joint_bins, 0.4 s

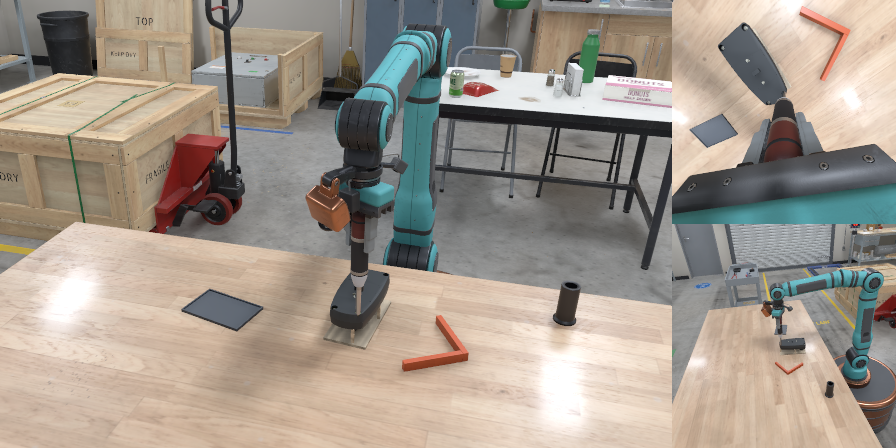R joints 3 -3 100 0 83 24, 626 -28 233, 0 0 -100, 44 90 0, 33. Camera 1648 191 787, -87 -23 -44, -26 97 1

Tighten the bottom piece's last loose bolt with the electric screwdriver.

128 128 129 128 127 128 0
